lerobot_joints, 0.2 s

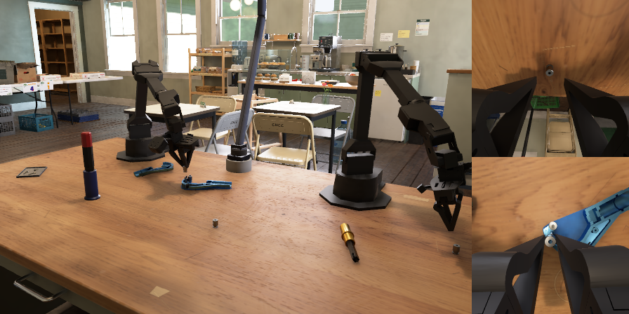R joints 59 28 80 13 79 59, 256 -58 72, -26 1 -97, 6 100 0, 13. L joints -45 1 120 -15 48 54, 285 753 72, -1 26 -96, -100 0 1, 36. Camera 1244 776 450, -81 -52 -26, -54 84 0
{"right_j1.pos": 58.7, "right_j2.pos": 28.2, "right_j3.pos": 80.3, "right_j4.pos": 13.4, "right_j5.pos": 78.9, "right_j6.pos": 58.9, "right_grip.pos": 20, "left_j1.pos": -45.3, "left_j2.pos": 1.4, "left_j3.pos": 120.4, "left_j4.pos": -14.7, "left_j5.pos": 48.4, "left_j6.pos": 53.5, "left_grip.pos": 54}

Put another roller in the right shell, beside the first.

{"right_j1.pos": 58.8, "right_j2.pos": 28.3, "right_j3.pos": 80.3, "right_j4.pos": 13.4, "right_j5.pos": 78.8, "right_j6.pos": 58.9, "right_grip.pos": 4, "left_j1.pos": -45.3, "left_j2.pos": 1.5, "left_j3.pos": 120.2, "left_j4.pos": -14.7, "left_j5.pos": 48.4, "left_j6.pos": 53.5, "left_grip.pos": 54}
